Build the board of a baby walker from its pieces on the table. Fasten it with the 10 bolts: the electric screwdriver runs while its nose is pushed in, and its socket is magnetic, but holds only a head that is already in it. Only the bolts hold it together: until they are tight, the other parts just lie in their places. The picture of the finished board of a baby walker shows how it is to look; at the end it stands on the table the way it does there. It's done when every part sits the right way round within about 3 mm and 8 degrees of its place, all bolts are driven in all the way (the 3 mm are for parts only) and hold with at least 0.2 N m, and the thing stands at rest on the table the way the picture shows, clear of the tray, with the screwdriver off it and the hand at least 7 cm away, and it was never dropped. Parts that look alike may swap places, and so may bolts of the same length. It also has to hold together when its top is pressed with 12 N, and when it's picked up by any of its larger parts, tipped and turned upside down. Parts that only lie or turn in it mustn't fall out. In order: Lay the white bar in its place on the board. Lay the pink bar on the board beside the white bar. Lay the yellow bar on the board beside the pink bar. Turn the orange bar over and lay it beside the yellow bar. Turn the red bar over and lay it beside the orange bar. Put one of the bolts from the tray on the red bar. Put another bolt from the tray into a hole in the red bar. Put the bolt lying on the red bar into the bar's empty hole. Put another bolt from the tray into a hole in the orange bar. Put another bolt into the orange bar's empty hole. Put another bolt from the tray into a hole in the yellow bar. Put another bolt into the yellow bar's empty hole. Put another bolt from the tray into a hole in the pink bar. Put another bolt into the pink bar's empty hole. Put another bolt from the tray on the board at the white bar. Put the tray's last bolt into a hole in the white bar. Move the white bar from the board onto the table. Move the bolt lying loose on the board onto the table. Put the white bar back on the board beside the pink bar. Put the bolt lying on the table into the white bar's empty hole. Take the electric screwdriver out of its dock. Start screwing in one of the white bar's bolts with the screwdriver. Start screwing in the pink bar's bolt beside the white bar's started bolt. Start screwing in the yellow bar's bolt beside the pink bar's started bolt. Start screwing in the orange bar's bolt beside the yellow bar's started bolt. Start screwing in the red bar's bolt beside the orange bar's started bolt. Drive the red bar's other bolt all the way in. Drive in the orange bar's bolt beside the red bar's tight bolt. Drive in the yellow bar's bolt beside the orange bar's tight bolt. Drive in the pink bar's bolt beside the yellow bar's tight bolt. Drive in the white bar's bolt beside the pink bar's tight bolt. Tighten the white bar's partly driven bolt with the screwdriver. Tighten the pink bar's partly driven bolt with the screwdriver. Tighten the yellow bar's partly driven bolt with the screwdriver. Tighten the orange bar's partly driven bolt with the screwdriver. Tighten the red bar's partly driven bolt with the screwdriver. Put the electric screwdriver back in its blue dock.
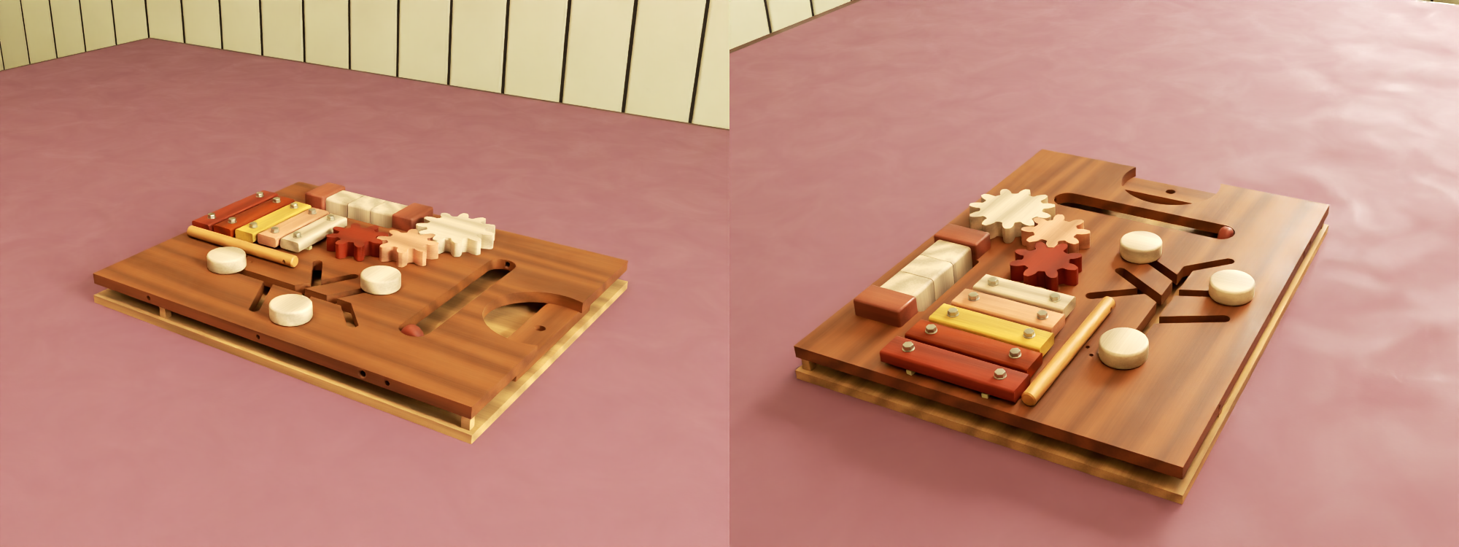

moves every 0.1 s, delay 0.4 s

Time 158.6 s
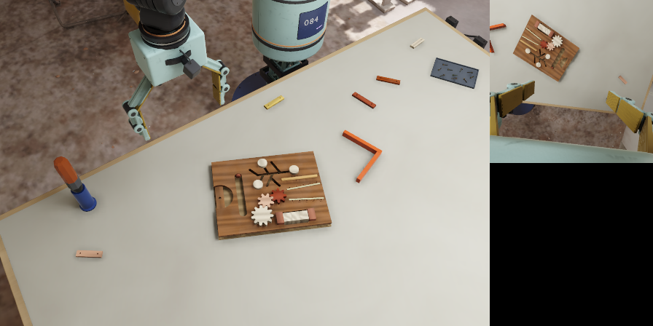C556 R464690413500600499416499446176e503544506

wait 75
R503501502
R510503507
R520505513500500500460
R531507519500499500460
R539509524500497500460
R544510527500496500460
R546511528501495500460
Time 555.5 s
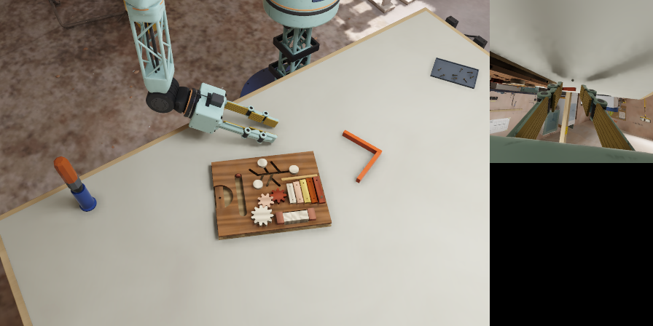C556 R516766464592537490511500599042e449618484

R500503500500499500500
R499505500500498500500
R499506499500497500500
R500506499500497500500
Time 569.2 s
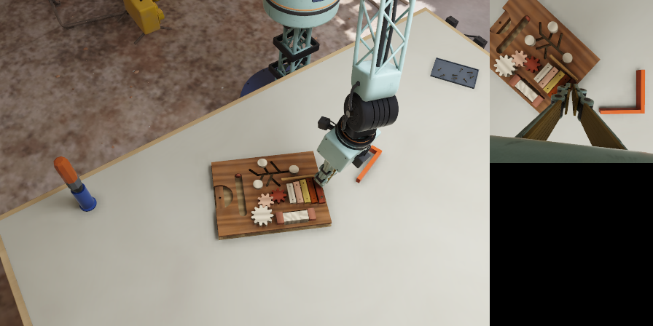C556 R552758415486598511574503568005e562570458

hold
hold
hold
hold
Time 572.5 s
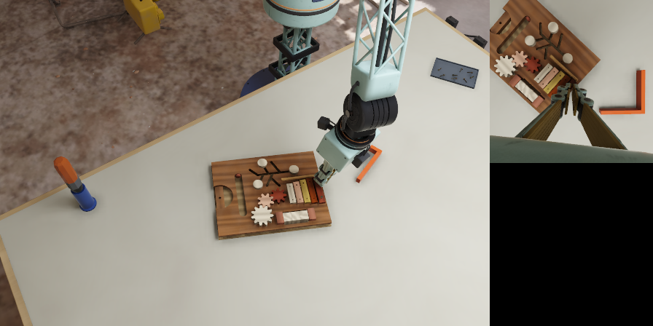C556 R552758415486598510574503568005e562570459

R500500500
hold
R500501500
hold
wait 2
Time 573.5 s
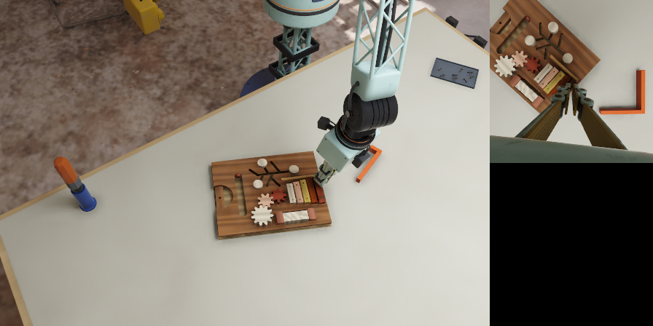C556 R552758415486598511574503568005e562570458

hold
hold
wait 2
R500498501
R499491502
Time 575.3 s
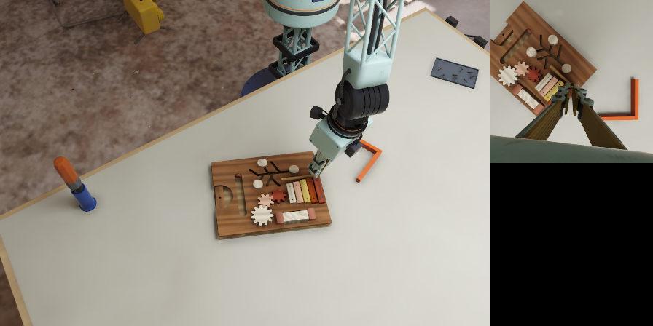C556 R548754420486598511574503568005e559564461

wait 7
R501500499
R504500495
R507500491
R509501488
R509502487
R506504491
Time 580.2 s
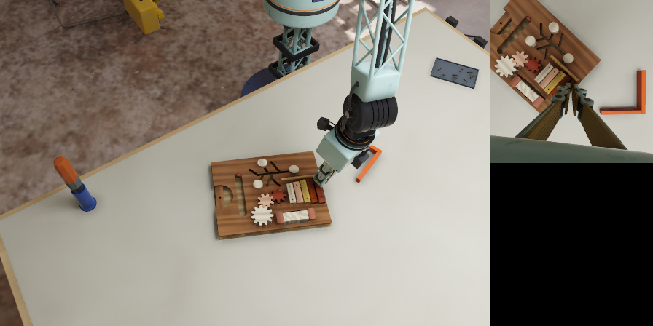C556 R552758415486598511574503568005e562570458

hold
R500501500
hold
hold
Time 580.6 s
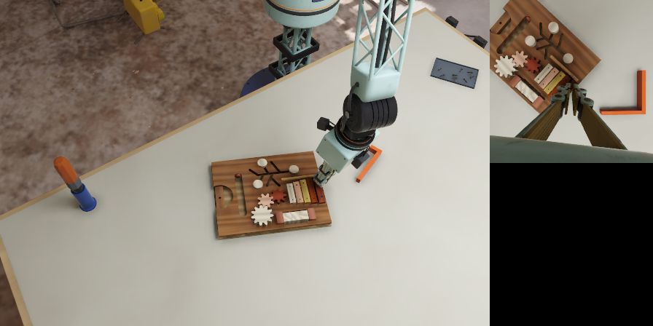C556 R552758415486598511574503568005e562570458

hold
R500501500
hold
hold
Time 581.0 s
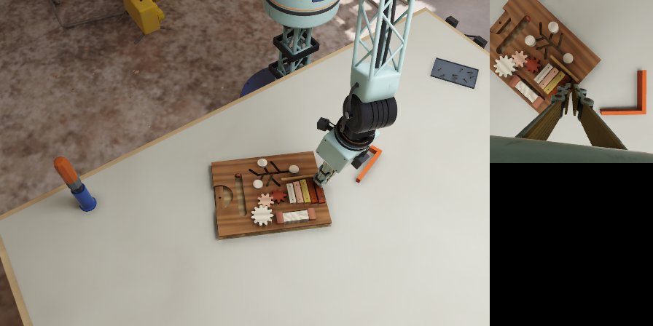C556 R552759415486598511574503568005e562570458

hold
hold
hold
hold
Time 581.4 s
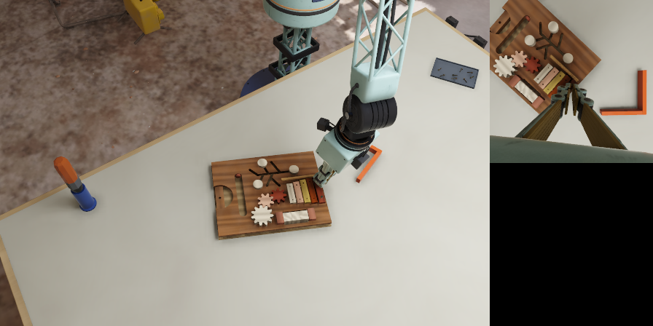C556 R552759415486598511574503568005e562571458

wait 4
R500501500
hold
R500501500500500500514
R500500500500500500505
hold
hold
hold
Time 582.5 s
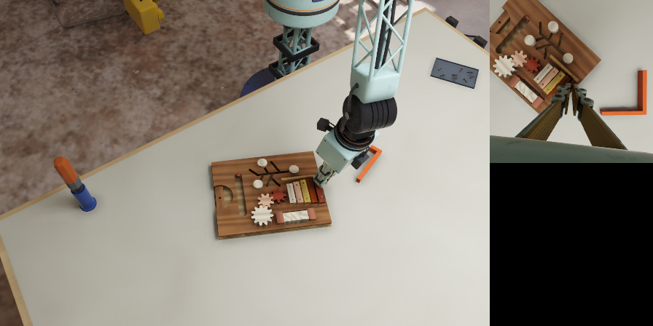C556 R552759415486598511574503568005e562571458

hold
hold
hold
hold
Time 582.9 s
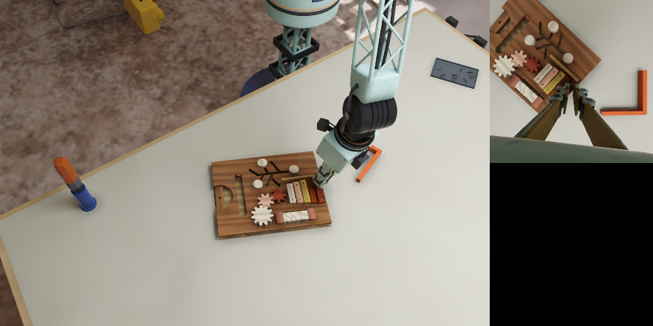C556 R552759415486598511574503568011e562571458

hold
hold
hold
hold
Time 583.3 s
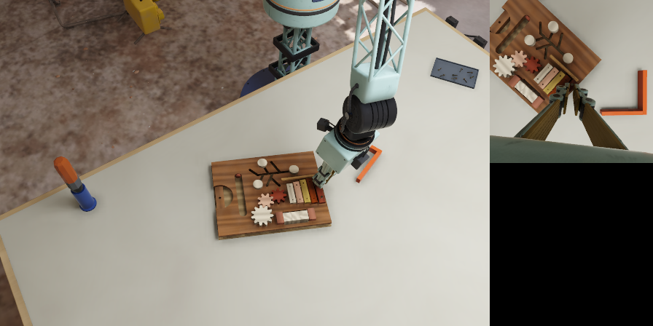C556 R552759415486598511574503568011e562571458

hold
hold
hold
hold
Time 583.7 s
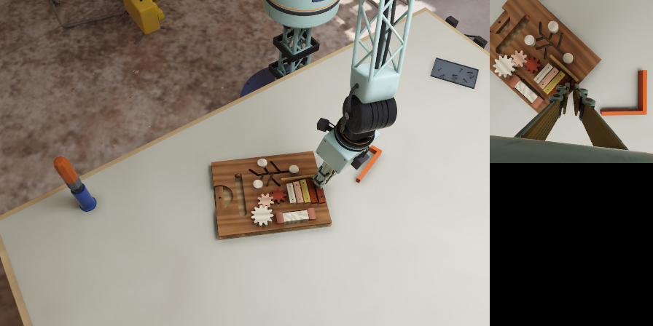C556 R552759415486598511574503568011e562571458

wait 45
R500499500
R502491501
R507483504500498500539
R518482514502493500500
R529488524505488501500
R533495527507484501500
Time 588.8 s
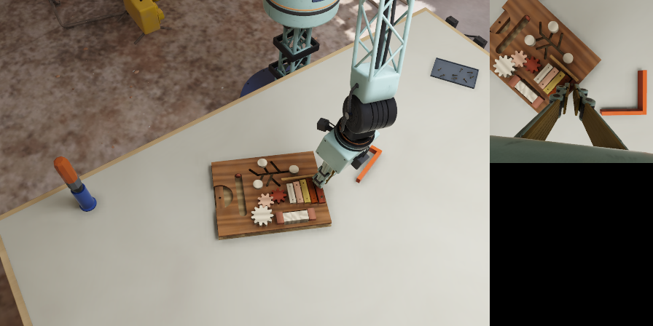C556 R552759415486598511574503568011e562571458

R530497525507482501500
R524500523508482501500
R523500520508482501500
R521500518508481500500
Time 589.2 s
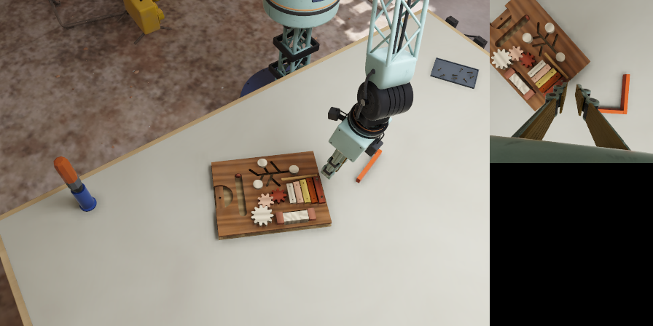C556 R560753421484598512565501576031e567564461

R519500516508481500500
R518501516508482500500
R518501516508482501500
R519500517508482501500
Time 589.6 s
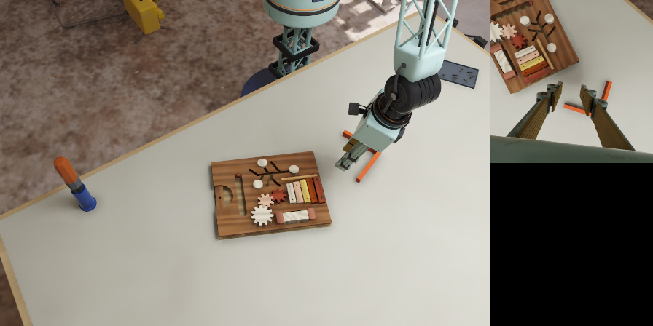C556 R571752430478596516543495590050e579563463

R520500516508482501500
R520500516508482500500
R519500515508481500500
R519500516508482501500
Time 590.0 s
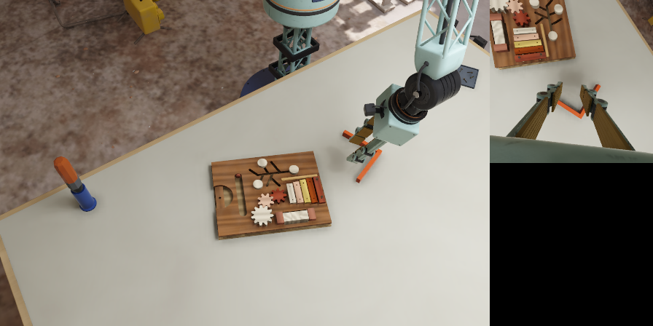C556 R577753436474595519520486597050e589564465

R519500516508482501500
R519501516508482501500
R519501515508482501500
R519502515509482501500
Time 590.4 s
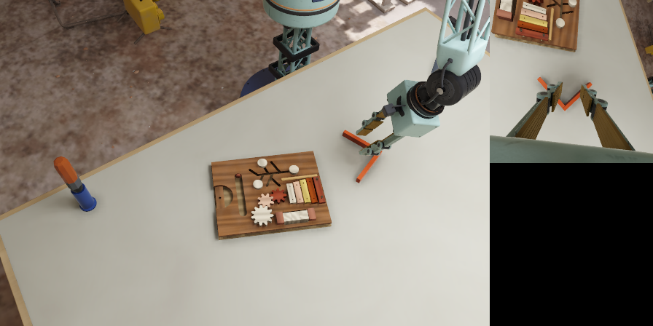C556 R586753443467592521490475596050e599565467

R519501516509482501500
R517500516509482501500
R517500516508483501500
R518501516509483502500
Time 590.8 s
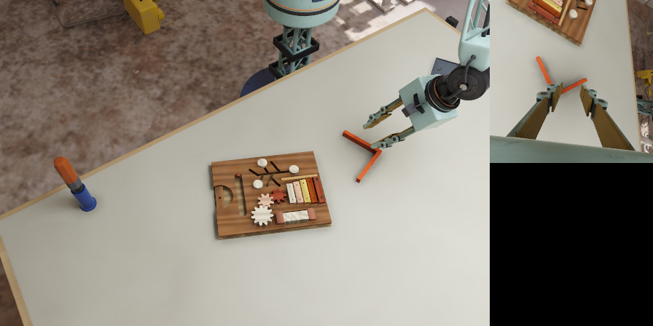C556 R594753450460589521467464587050e611567471

R519501516509482502500
R520501515509482502500
R519500515509482502500
R518501515509483502500
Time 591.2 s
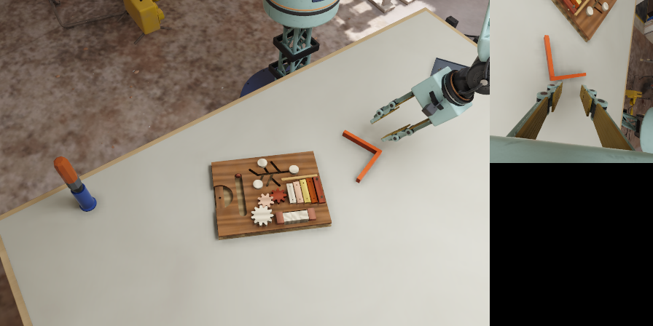C556 R602753456453586520446454571050e621569475

R518501516509483502500
R518500516509483502500
R518500516509483503500
R518500516509483503500
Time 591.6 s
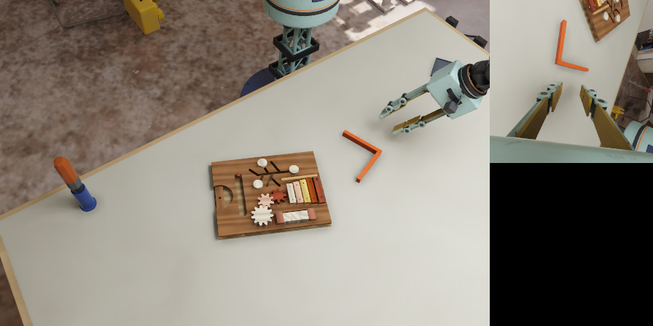C556 R610754463446582517432445548050e633572480

R518500516509483503500
R518500515510483503500
R517501516510483504500
R518501516510483504500
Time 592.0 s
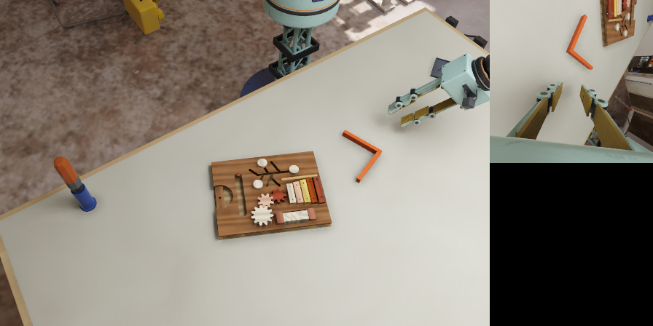C556 R617754470439578513425438523050e645575487

R518501517509483504500
R518501516509483504500
R518501516509483504500
R518500517510483505500
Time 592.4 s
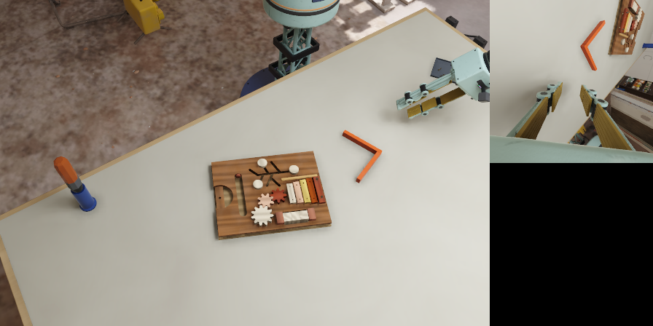C556 R625754476433574507426433495050e656578494

R517501517510484505500
R517502517510484505500
R517502516509484505500
R518501516509483506500
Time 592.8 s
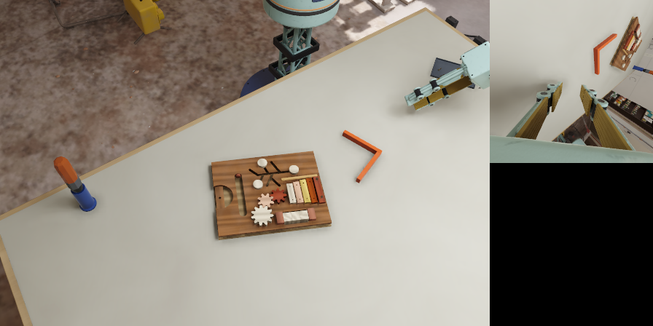C556 R632754483428570499434432468050e667581504

R519501515509483506500
R518501516510484507500
R517502516510484507500
R517501516509484507500
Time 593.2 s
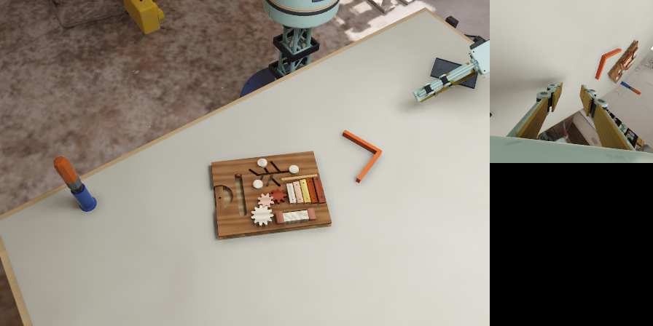C556 R639755490424565491450434445050e677585514

R518500517509484507500
R518500517509484507500
R517501517509484508500
R517501518509484508500
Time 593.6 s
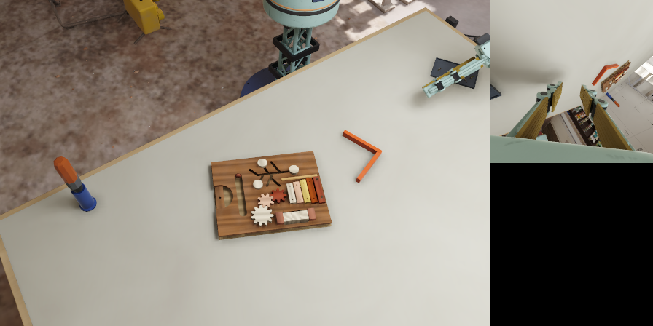C556 R646756496422560482469438428050e687590525

R518501518509485509500
R518500517508485509500
R518501517508485509500
R519501517508485509500
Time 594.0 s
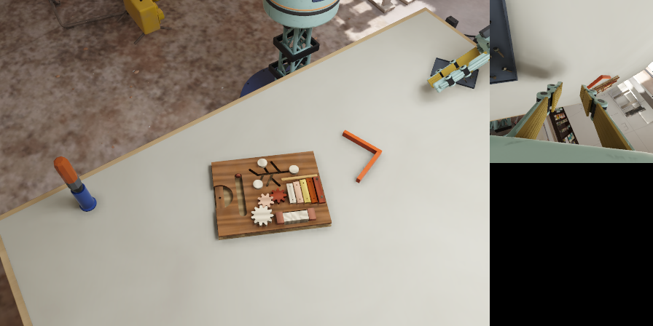C556 R654756504422555470496448415050e695593538

R520501517508485510500
R519501518508485510500
R518501519508485510500
R518502519508485511500
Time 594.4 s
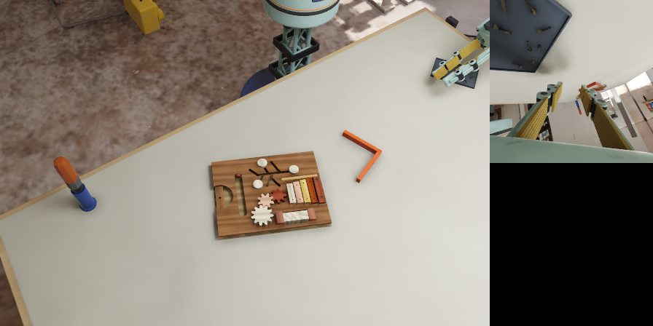C556 R661756511423549459522460411050e702598551

R519502520507484511500
R521502522507484511500
R523502524506485511500
R527505527505485510500
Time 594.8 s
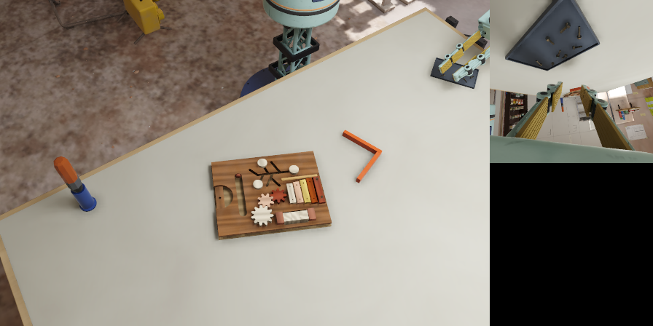C556 R669756519426544448545475414050e708602565

R529508529504486508500
R526511526503489505500
R522516518502493502500
R512518509
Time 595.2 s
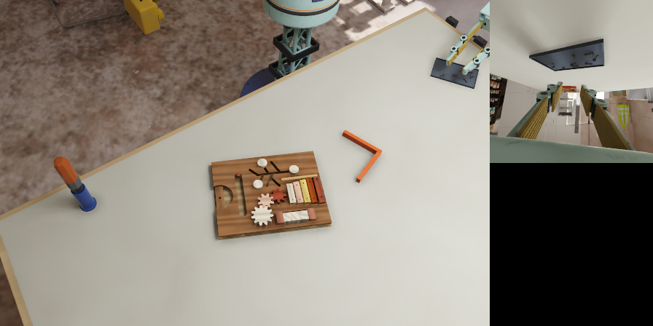C556 R678757528433538437566493425050e712608581

R505516503500499500500
R500510499
hold
hold
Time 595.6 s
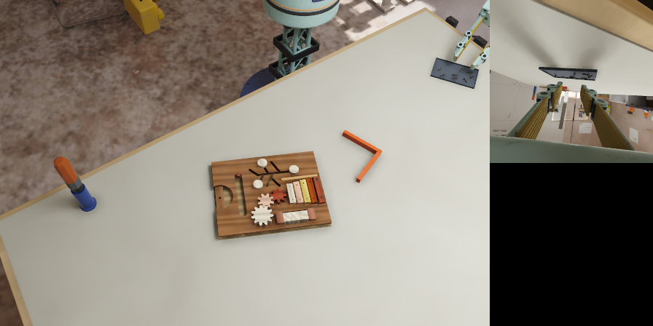C556 R687762537439536430575500434050e715615597

hold
R500500500
hold
hold
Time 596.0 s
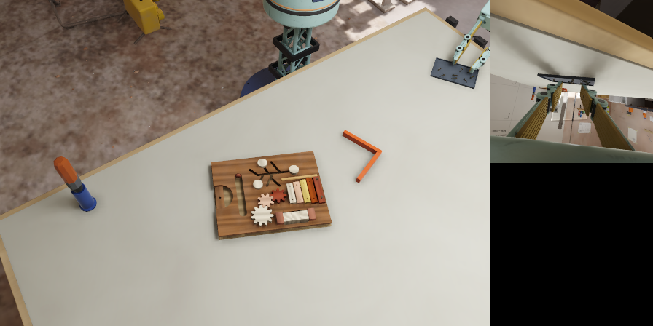C556 R688766538439536429576500435050e716620598

hold
hold
hold
hold
hold
R500500500500500500461
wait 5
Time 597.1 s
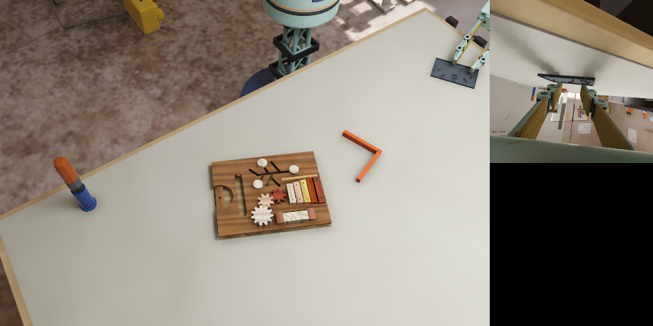C556 R688766538439536429576500435050e715619598

hold
R500501500
R500503500500499500500
R500505500
